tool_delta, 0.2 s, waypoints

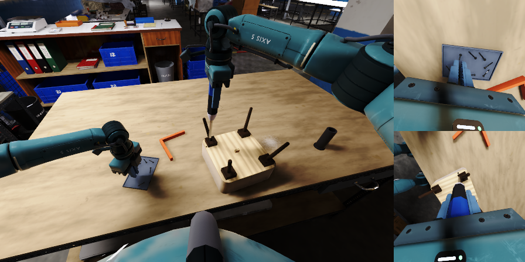R 54 281 440, -1 100 0, -13 0 99, 31. L -238 538 343, 0 100 1, 25 -1 97, 6. Base. Head 2 43. Camera 576, 0 68 73, 100 0 0

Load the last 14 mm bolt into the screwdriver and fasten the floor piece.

R502500502500501500469 L502499510500500500502 B500500500 E501500
